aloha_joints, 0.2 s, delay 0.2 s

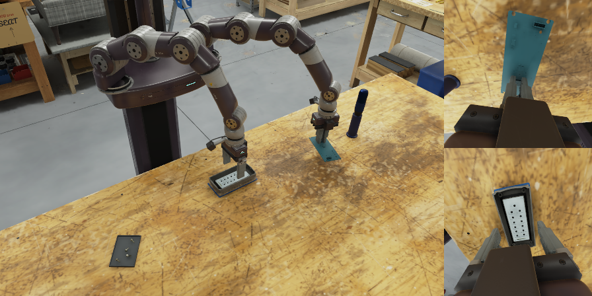R joints -35 64 6 82 0 28 -55, 441 78 833, 0 0 -100, 100 1 0, 80. L joints 33 75 -3 71 0 37 -53, 487 470 827, 0 0 -100, -33 -94 0, 11. Torso joints 764. Base. Camera 1256 -483 1767, -65 41 -65, 53 85 0
[0.582, 1.307, -0.055, 1.233, 0.003, 0.651, -0.926, 0.12, -0.613, 1.110, 0.113, 1.425, -0.006, 0.488, -0.964, 0.85, 0.764, 0.000, 0.000, 0.000]

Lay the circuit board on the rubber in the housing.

[0.582, 1.300, -0.056, 1.237, 0.004, 0.661, -0.917, 0.00, -0.611, 1.105, 0.114, 1.430, -0.006, 0.486, -0.965, 0.85, 0.764, 0.000, 0.000, 0.000]
